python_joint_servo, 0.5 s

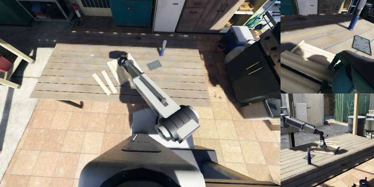R joints -34 71 168 -34 -57 117, 678 331 28, 25 36 -90, 52 -83 -19, 13, tips 17 25 105, 18 72 105, 7 33 70, -8 28 64, -17 31 56. Torso joints 690. Base. Camera 10 174 884, 36 1 -93, 3 -100 0
arm.servo_j([-0.594, 1.247, 0.168, -0.589, -0.988, 2.043])
arm.gripper.move(0.013)
arm.move_thumb(0.017, 0.025, 0.105)
arm.move_index(0.018, 0.072, 0.105)
arm.move_middle(0.007, 0.033, 0.070)
arm.move_ring(-0.008, 0.028, 0.064)
arm.move_little(-0.017, 0.031, 0.056)
torso.move(0.690)
base.move(0.000, 0.000, 0.000)

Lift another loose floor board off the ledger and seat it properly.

arm.servo_j([-0.595, 1.242, 0.173, -0.581, -0.997, 2.044])
arm.gripper.move(0.000)
arm.move_thumb(0.017, 0.033, 0.102)
arm.move_index(0.018, 0.064, 0.102)
arm.move_little(-0.017, 0.031, 0.057)
